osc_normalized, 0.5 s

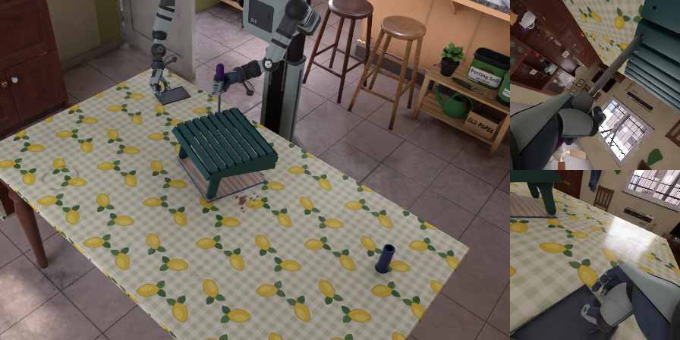R 543 -213 40, -14 47 -87, 99 11 -10, 3, tips 14 28 90, 15 51 92, 5 36 62, -8 34 55. L 642 212 311, 93 35 -9, -34 94 7, 0, tips 30 -53 87, 17 -30 59, 5 -29 58, -8 -27 54. Base. Camera 1823 1338 1449, -58 -44 -69, -65 75 7

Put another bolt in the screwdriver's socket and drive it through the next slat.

[0.000, 0.000, 0.000, 0.000, 0.000, 0.000, 0.93, 0.000, 0.000, 0.000, 0.000, 0.000, 0.000, 0.000, 0.000, 0.000, 0.000, 0.000, 0.000, -0.001, 0.002, -0.032, 0.000, 0.000, 0.000, 1.00, 0.000, 0.000, 0.000, -0.002, 0.000, -0.006, 0.000, 0.000, 0.000, 0.000, 0.000, 0.000, 0.000, 0.000, 0.000]
